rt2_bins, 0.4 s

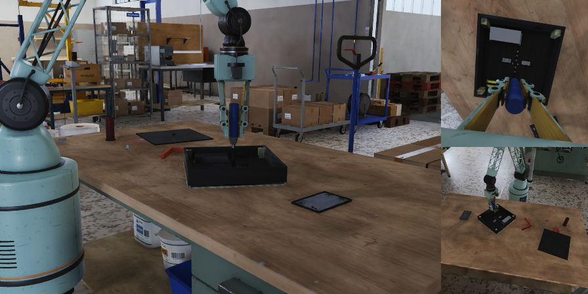R 313 -551 162, 0 0 -100, 28 -96 0, 31. Base. Camera -1076 -732 419, 96 15 -22, 16 -99 0

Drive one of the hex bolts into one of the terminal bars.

0 129 128 141 128 128 128 255 128 128 128
